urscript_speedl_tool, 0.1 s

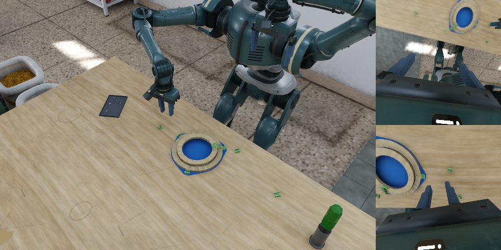R -114 877 941, 0 100 0, -86 0 52, 33. L 237 543 830, 0 100 0, -71 0 70, 110. Base. Camera 1759, -2 72 70, 100 3 0

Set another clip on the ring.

speedl(in_tool([0.015, 0.102, 0.162, 0.05, 0.00, 0.97]), a=5) # right
rq_move(179) # right
speedl(in_tool([0.000, 0.000, 0.000, 0.00, 0.00, 0.00]), a=5) # left
rq_move(0) # left
set_base([0.000, 0.000, 0.00])
